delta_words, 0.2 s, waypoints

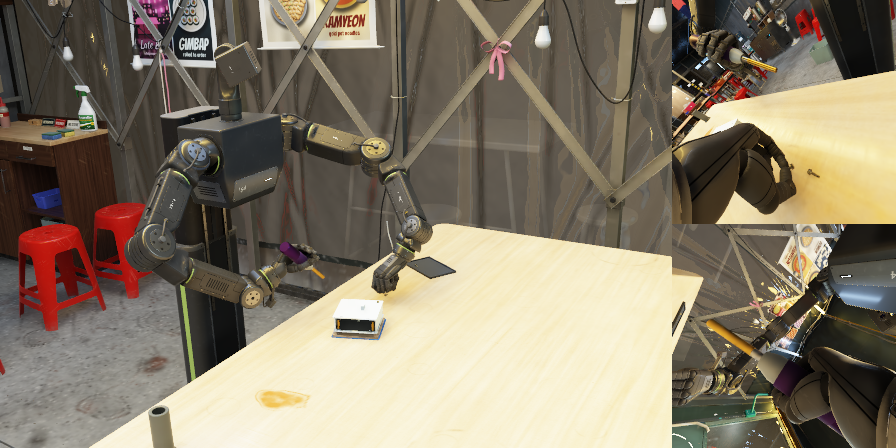R -87 676 1782, 99 -7 -8, 2 -60 80, 0, tips 13 37 101, 18 41 104, 5 37 101, -10 40 102, -23 39 90. L 101 819 1850, 0 100 0, 91 0 41, 0, tips 15 -34 90, 16 -45 92, 6 -38 54, -8 -36 48, -18 -34 44. Base. Camera 837, -1 31 95, 100 5 0

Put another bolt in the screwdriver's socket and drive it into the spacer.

R right 2 up 1 tipaway 0 open 1t504525486i497476484m499498499l499499500 L right 1 up 2 away 2 ccw 3 tipleft 2 open 1t501497499i501503498m500500500r501501501l500500500 B500500500
